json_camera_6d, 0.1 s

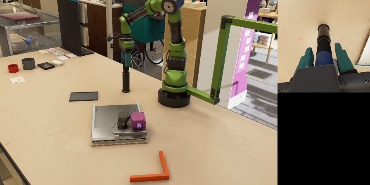R -68 -161 1449, -2 90 44, 37 41 -83, 49. Camera 658, 2 -90 -44
{"arm": {"position": [-0.068, -0.161, 1.449], "rotation": [0.929, -0.146, 0.340, 0.369, 0.414, -0.832], "gripper": 0.049}}

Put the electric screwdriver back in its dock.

{"arm": {"position": [-0.068, -0.163, 1.448], "rotation": [0.929, -0.145, 0.339, 0.369, 0.414, -0.832], "gripper": 0.049}}
